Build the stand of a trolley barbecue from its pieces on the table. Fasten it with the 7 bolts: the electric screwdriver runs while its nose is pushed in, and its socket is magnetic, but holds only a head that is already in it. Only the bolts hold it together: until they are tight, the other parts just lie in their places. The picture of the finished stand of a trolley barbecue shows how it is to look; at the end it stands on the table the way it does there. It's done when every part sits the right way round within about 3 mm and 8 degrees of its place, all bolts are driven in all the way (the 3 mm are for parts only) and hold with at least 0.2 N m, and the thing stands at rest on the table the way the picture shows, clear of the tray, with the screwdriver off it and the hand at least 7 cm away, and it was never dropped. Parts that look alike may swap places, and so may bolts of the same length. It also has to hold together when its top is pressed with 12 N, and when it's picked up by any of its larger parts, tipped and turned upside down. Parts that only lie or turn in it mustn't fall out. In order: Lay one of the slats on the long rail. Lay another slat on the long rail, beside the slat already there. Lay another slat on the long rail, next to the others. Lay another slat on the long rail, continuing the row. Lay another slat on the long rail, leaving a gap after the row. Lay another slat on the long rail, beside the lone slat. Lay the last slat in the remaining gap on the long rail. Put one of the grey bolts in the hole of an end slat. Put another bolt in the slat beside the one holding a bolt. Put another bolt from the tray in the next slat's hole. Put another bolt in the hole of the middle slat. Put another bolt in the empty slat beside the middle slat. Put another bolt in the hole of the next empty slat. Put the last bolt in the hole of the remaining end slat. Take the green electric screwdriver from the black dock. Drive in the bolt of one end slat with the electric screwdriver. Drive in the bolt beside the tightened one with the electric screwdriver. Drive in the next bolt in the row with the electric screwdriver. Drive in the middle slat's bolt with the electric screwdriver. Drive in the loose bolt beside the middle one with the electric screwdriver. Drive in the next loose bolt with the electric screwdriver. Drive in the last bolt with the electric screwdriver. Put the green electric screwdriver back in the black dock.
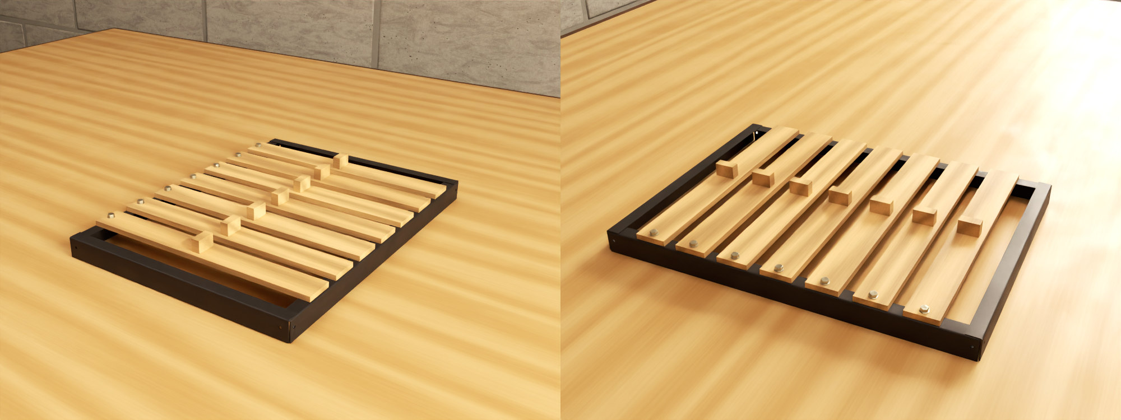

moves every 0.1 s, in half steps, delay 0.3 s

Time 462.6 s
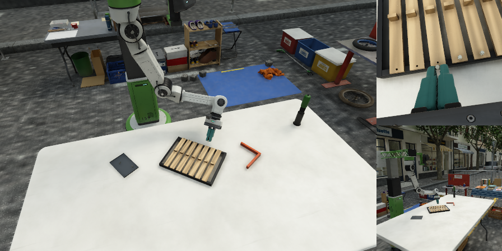C543 R521746481472576442410500544006e458683528

hold
hold
hold
hold
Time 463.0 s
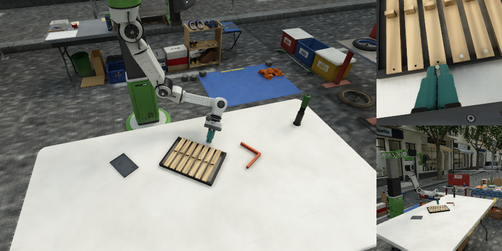C543 R521749480472576442410500544006e459683528

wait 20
R498500499
R498500496e501500506
R496502492
R498502490
R496502489
R496502492
R497502495
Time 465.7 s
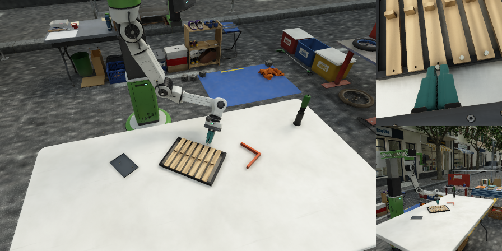C543 R521749479472577442410500544006e459683529

R498502496
R498502496
R498502499
R498502499
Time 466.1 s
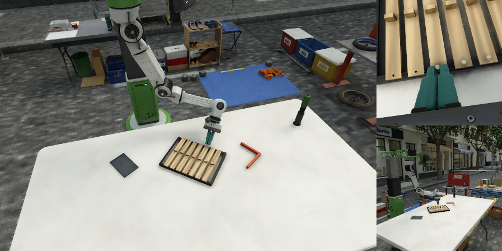C543 R520749477472576442410500544006e458683528

R500502500
R500502500
hold
R500502500
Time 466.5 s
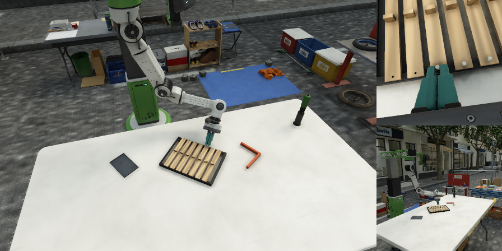C543 R520750477472576442410500544006e458683528

hold
hold
hold
R500502500
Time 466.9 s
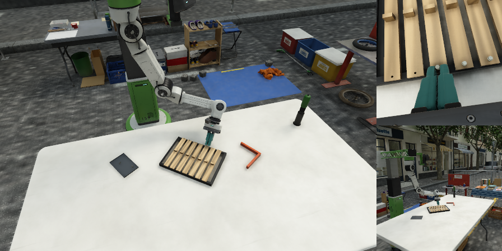C543 R520750477472576442410500544006e459683528

hold
R500502500
R500502500
R500504500
R500504500
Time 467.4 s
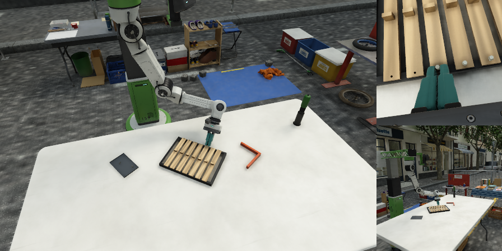C543 R520751477472576442410500544006e459683528

R498504499
hold
hold
hold
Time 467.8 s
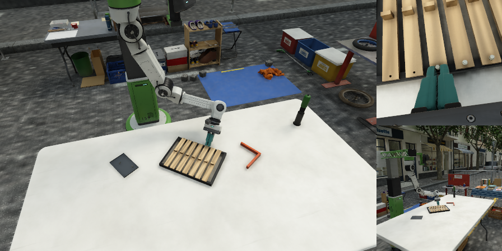C543 R520752477472576442410500544006e459683528

hold
hold
hold
hold
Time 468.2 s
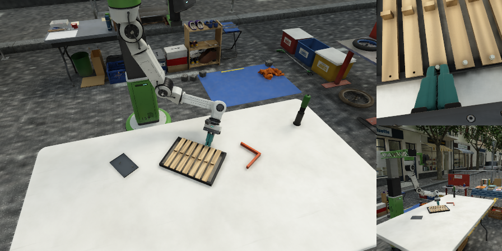C543 R520752477472576442410500544006e459683528

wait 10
R500500500500500500515
R500500500500500500504
hold
hold
hold
hold
hold
hold
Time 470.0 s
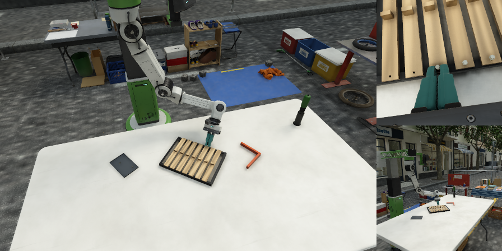C543 R520752477472576442410500544010e459683528

hold
hold
hold
hold
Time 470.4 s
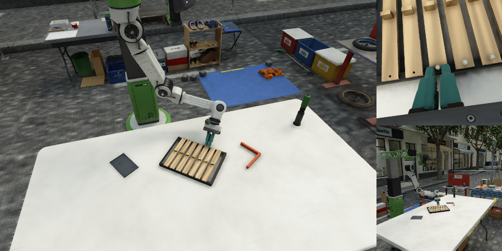C543 R520752477472576442410500544010e459683528

hold
hold
hold
hold
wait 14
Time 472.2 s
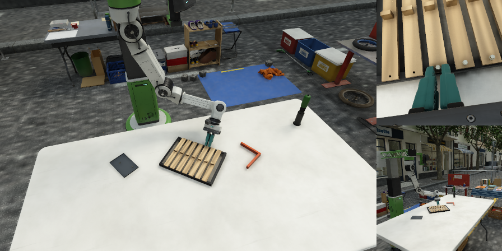C543 R520752477472576442410500544010e459683528

hold
hold
hold
hold
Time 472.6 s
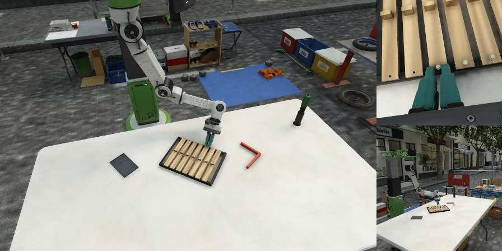C543 R520752477472576442410500544010e459683528

hold
hold
hold
hold
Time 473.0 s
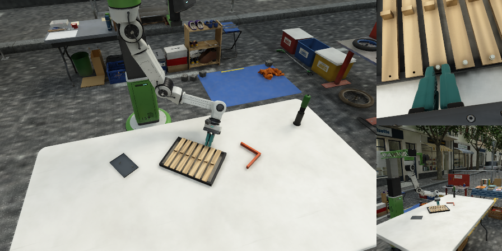C543 R520752477472576442410500544010e459683528

hold
hold
hold
hold
hold
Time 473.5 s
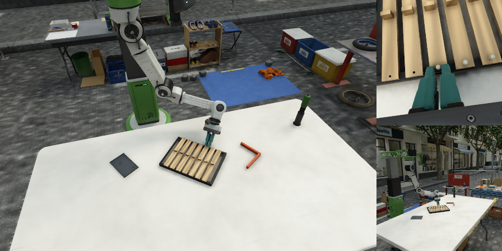C543 R520752477472576442410500544010e459683528

hold
hold
hold
hold
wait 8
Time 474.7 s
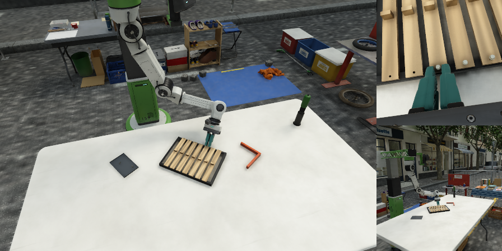C543 R520752477472576442410500544010e459683528

hold
hold
hold
hold
hold
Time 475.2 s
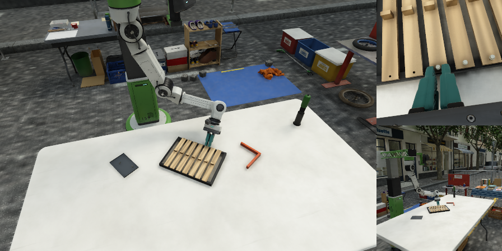C543 R520752477472576442410500544010e459683528

hold
hold
hold
hold
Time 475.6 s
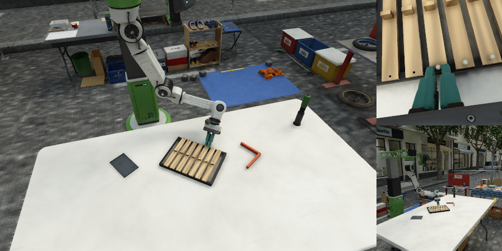C543 R520752477472576442410500544010e459683528

hold
hold
hold
hold
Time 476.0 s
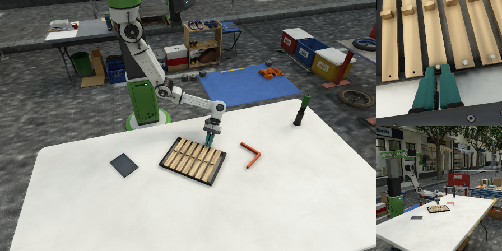C543 R520752477472576442410500544010e459683528

hold
hold
hold
hold
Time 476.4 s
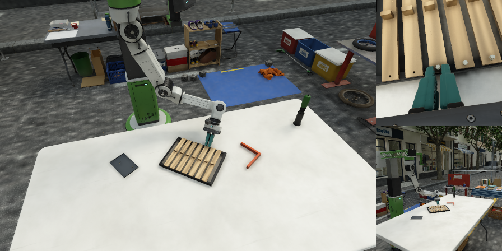C543 R520752477472576442410500544010e459683528

hold
hold
hold
hold
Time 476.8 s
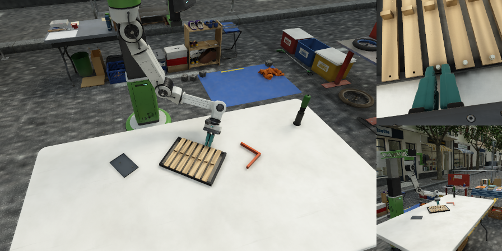C543 R520752477472576442410500544010e459683528

hold
hold
hold
hold
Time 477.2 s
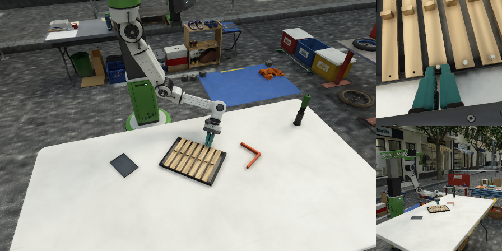C543 R520752477472576442410500544010e459683528

hold
R497492500
R496480499501500498500
R478468495505498497500
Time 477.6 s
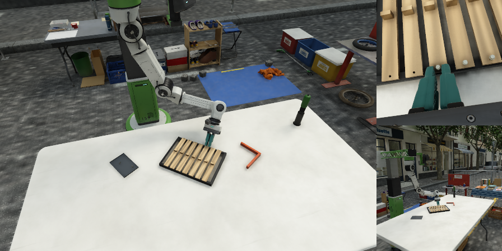C543 R520752477472576442410500544010e459683528

R456460490512496495500
R432468485520494491500
R416480479525494489500
R406490479527494489500
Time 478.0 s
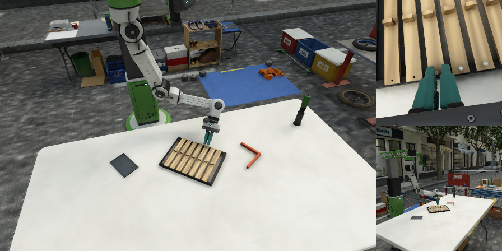C543 R517747476474579444410500543010e455684527

R404496480530492489500
R402502481530492489500e376488446
R397504480530494489500
R397504480532494490500
